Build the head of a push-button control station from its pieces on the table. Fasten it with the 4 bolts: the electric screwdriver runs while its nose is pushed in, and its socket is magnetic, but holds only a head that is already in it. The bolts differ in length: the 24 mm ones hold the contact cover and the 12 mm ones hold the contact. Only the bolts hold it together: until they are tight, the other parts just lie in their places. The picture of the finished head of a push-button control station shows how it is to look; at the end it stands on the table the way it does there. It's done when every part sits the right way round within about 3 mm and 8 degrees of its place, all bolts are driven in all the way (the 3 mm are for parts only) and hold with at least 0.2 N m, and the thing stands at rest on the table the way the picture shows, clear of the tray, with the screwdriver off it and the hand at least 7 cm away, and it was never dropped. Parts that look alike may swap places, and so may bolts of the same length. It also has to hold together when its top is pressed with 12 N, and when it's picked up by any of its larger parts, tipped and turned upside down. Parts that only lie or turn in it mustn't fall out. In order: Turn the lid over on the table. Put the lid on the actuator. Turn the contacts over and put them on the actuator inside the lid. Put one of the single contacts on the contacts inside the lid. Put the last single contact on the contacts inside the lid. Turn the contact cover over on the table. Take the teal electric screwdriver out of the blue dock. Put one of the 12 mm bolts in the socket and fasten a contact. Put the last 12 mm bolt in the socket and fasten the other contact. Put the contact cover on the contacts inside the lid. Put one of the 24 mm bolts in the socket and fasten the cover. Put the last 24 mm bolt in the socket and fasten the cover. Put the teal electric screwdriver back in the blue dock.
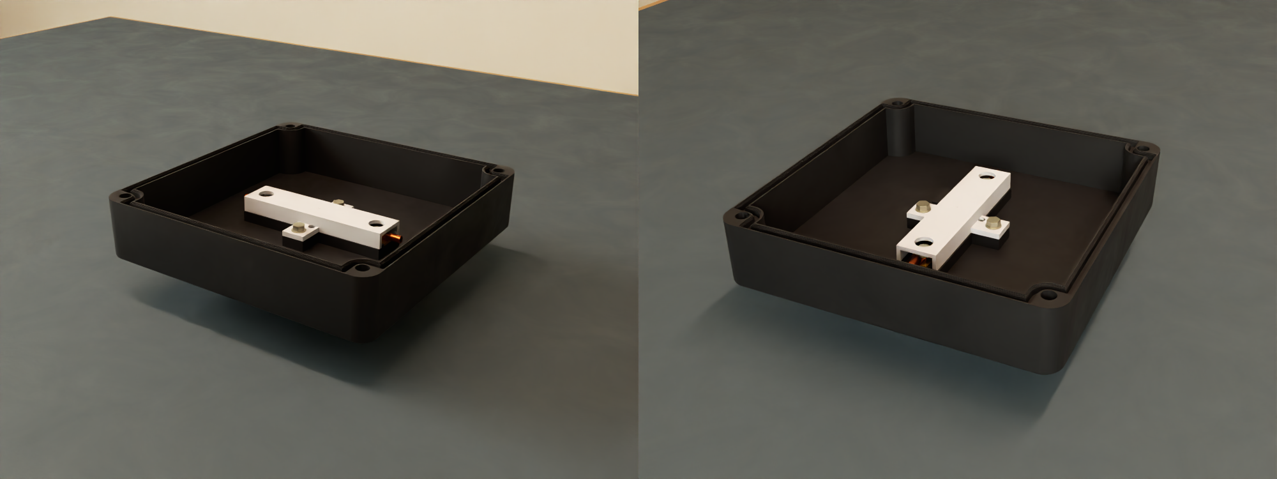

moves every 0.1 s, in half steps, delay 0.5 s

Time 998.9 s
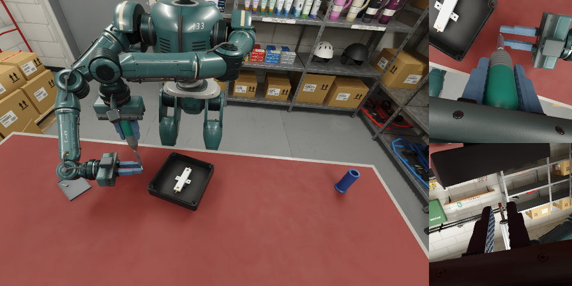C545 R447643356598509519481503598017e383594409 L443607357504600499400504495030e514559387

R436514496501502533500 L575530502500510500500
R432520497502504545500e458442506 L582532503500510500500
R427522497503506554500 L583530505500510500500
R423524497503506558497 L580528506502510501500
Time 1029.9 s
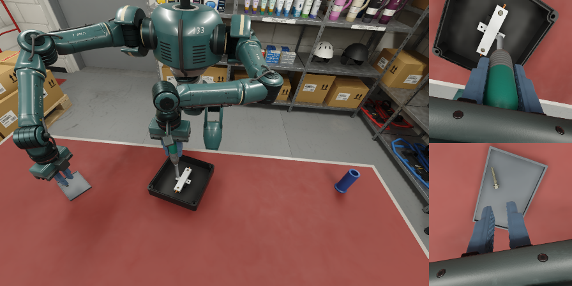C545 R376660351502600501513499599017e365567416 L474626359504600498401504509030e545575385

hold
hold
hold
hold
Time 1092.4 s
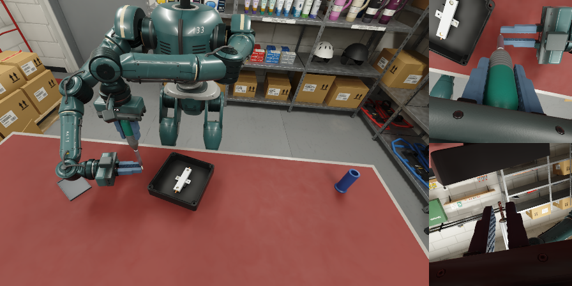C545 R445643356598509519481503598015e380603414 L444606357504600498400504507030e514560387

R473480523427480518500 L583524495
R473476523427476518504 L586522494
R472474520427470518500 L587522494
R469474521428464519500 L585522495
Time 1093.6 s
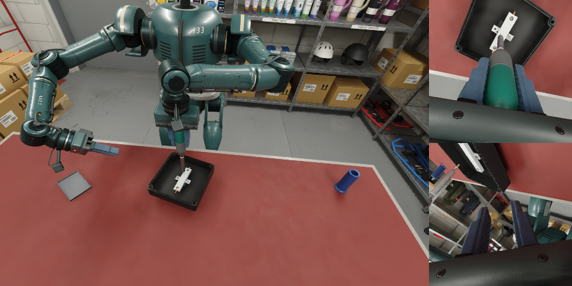C545 R425630365577560522436573523030e358583427 L482612355504600498400504507030e553567386

R469474521457434525500
R469474521459434524500
R468472523461434524500e488474517
R468472523465432524500
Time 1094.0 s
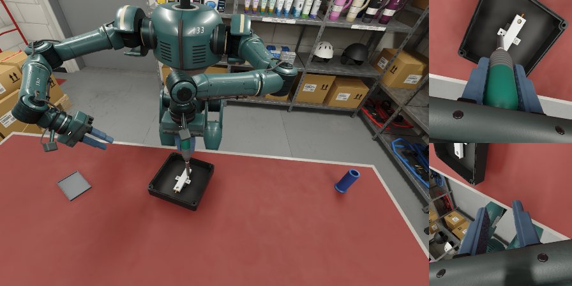C545 R418625370559579517428561467030e354578432 L484618355504600498400504507030e554570387

R468472523471428527500
R467472521477428527500
R467472521481428529500
R471474518484434526500
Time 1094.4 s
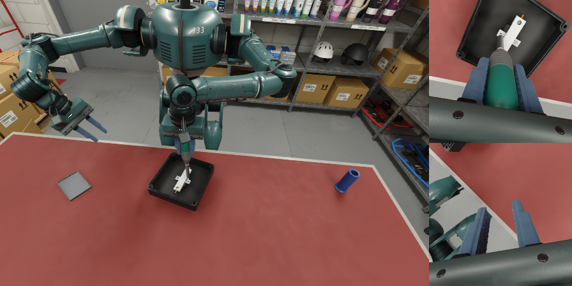C545 R412620375537592512447531421030e352573435 L484619355504600498400504507030e554570387

R475476513486442522500
R481482509491458516500
R487490505495476511500
R494496504498490506500
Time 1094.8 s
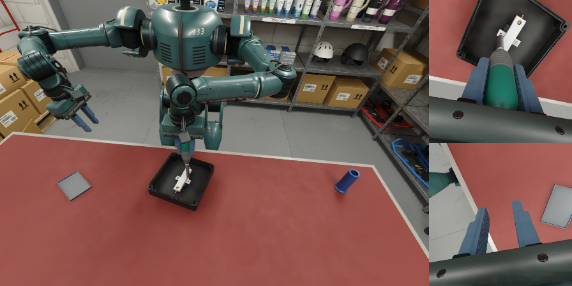C545 R404614381514599505492506401030e351569437 L484619355504600498400504507030e554570387

R497498501499496502500
R500500500
hold
hold
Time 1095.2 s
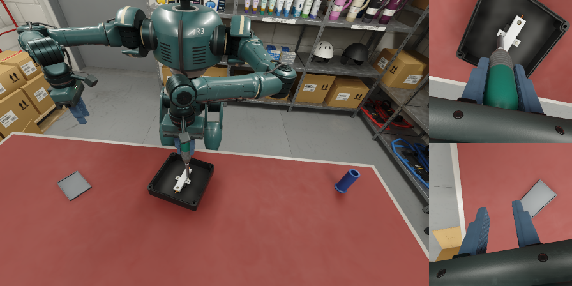C545 R399610383499600499528499404030e350568438 L484619355504600498400504507030e554570387

hold
hold
hold
hold
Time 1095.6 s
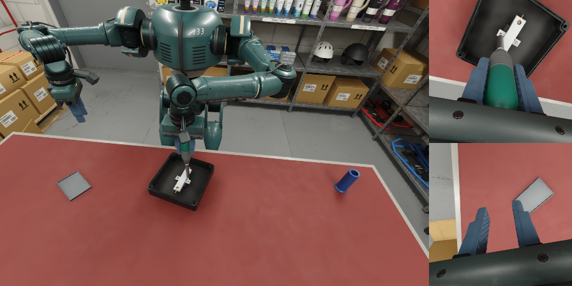C545 R398610383497600498531499405030e350568438 L484619355504600498400504507030e554570387

hold
hold
hold
hold
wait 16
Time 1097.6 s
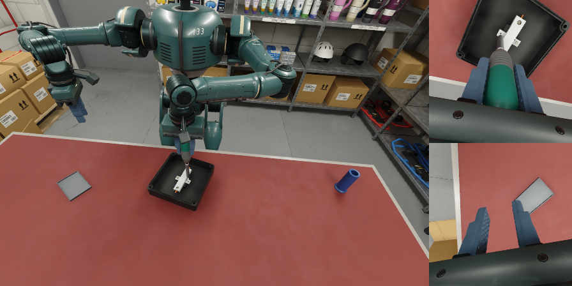C545 R398610383497600498531499405030e350568438 L484619355504600498400504507030e554570387

L500500500498502499500
L500504500
L500506500499502502500
L503508499
L501504498
L499502497
L499500497
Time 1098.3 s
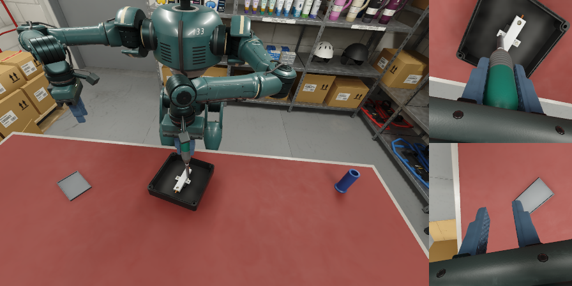C545 R398610383497600498531499405030e350568438 L484620355504600497400505508030e554570387

L503500499
L506498502
L505498504
L500498504
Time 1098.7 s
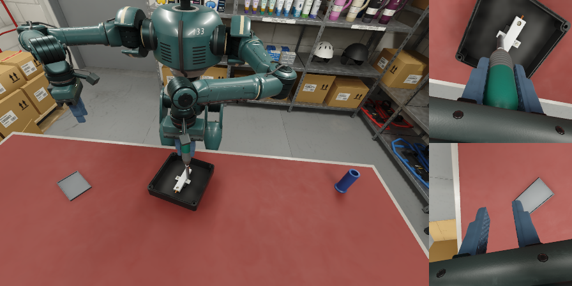C545 R398610383497600498531499405030e350568438 L484621355504600498400504509030e554571387

L497498503
L493498501
L494498498501500498500
L497498497
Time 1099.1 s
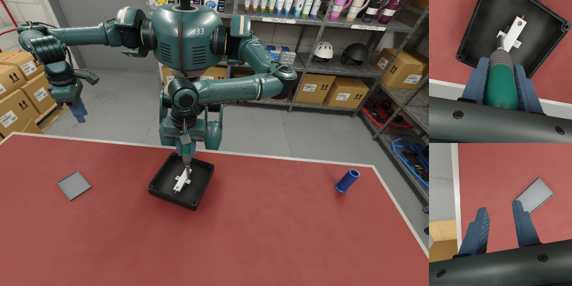C545 R398610383497600498531499405030e350568438 L485621355503600497400503509030e555571387

L502498496
L503498497
L503498499
L502500501
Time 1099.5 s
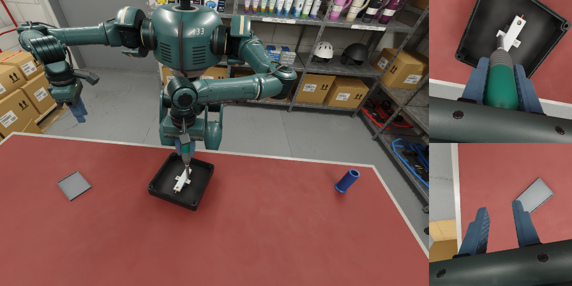C545 R398610383497600498531499405030e350568438 L484621355504600498400504509030e554571387

hold
L501502503
L499506502
L500510500
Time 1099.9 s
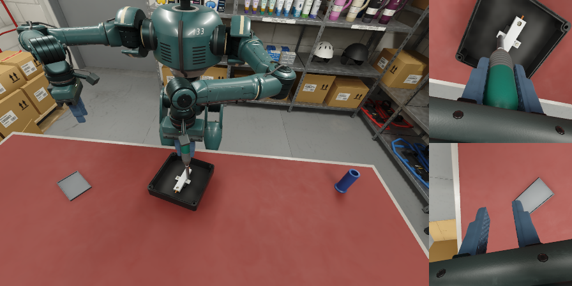C545 R398610383497600498531499405030e350568438 L484621355504600498400504509030e554571387

L500510500
L500508500
L501508498
L501508498
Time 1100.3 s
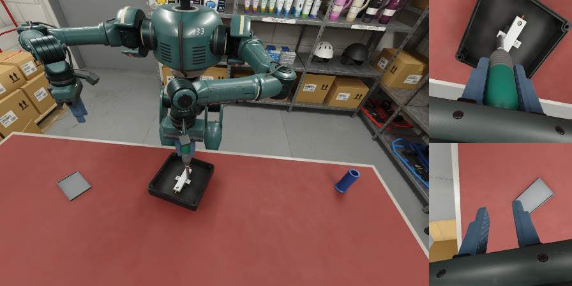C545 R398610383497600498531499405030e350568438 L484622355504600498400504509030e554572387

hold
L500500500498500499500
hold
hold
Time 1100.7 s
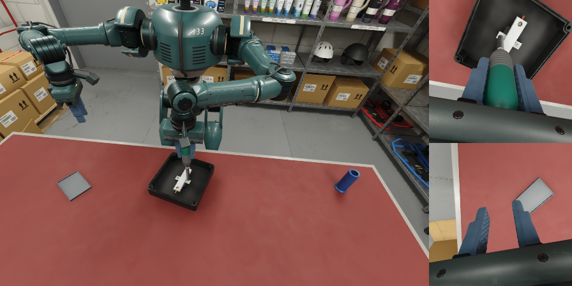C545 R398610383497600498531499405030e350568438 L484624355504600498400504509030e554573387

hold
hold
hold
hold
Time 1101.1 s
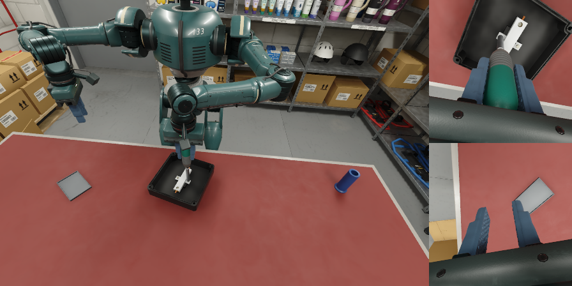C545 R398610383497600498531499405030e350568438 L484625355504600498400504509030e554573387

hold
hold
hold
hold
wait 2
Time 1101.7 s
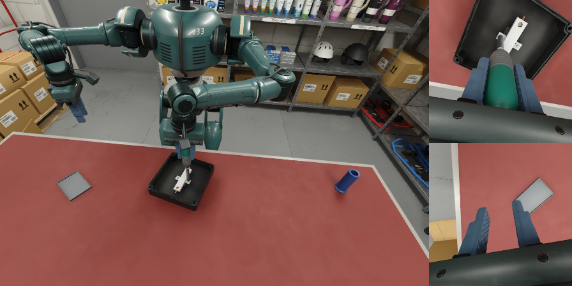C545 R398610383497600498531499405030e350568438 L484625355504600498400504509030e554573387

hold
hold
hold
hold
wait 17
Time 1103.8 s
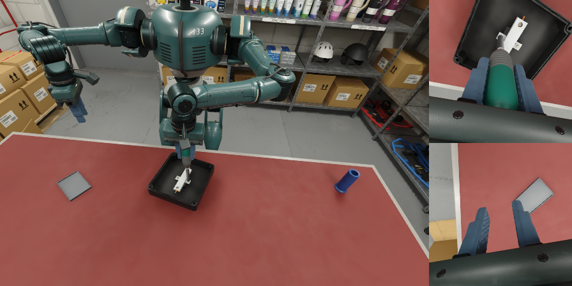C545 R398610383497600498531499405030e350568438 L484625355504600498400504509030e554573387

hold
hold
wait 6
L500504500
L500510500
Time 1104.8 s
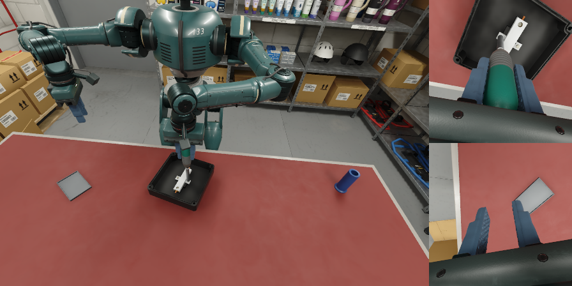C545 R398610383497600498531499405030e350568438 L484625355504600498400504509030e554573387

L500514500
L500516500
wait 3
L503512499
hold
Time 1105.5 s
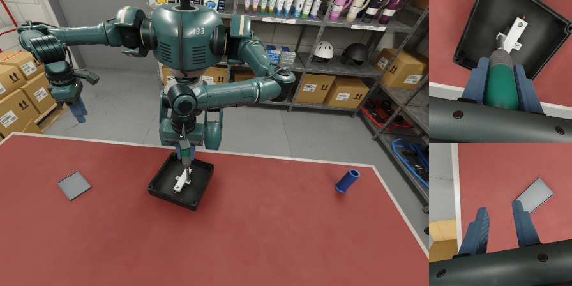C545 R398610384497600498531499405030e350568438 L484626355504600498400504509030e554574387

hold
L500512500
hold
hold
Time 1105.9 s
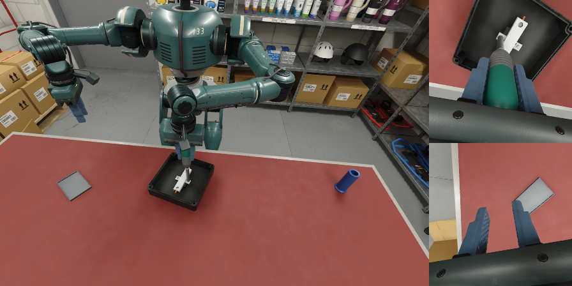C545 R398610384497600498531499405030e350568438 L484626355504600498400504509030e554574387

L501512498
hold
hold
L500512500
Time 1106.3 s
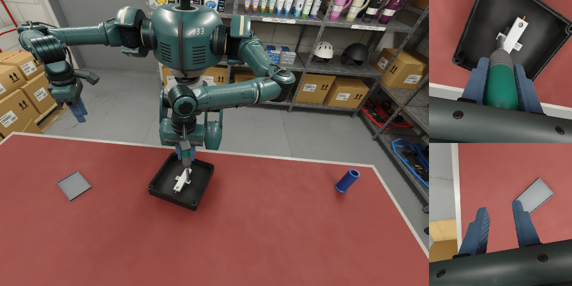C545 R398610384497600498531499405030e350568438 L484626355504600498400504509030e554574387

hold
hold
L501512498
hold
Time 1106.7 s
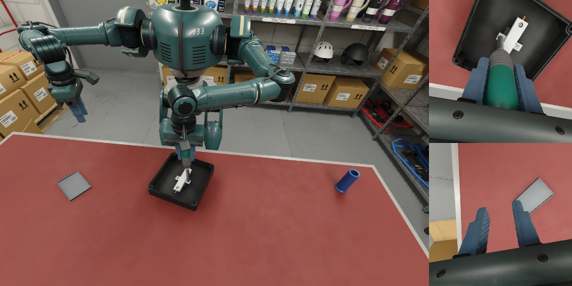C545 R398610384497600498531499405030e350568438 L484626355504600498400504509030e554574387

L501512498
hold
L500514500
hold
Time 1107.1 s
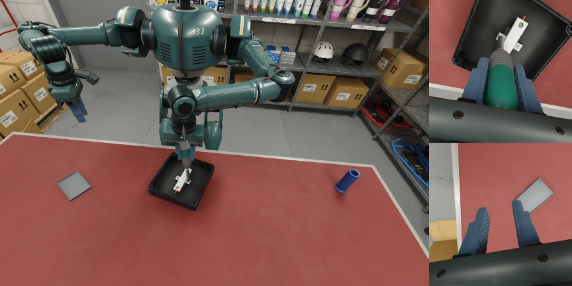C545 R398610384497600498531499405030e350568438 L484627355504600498400504509030e554574387

hold
hold
hold
hold
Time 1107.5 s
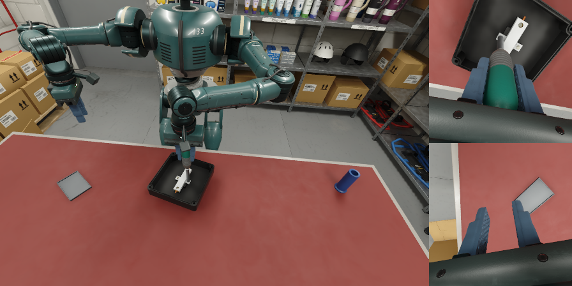C545 R398610384497600498531499405030e350568438 L484627355504600498400504509030e554574387

hold
hold
L501512498
hold
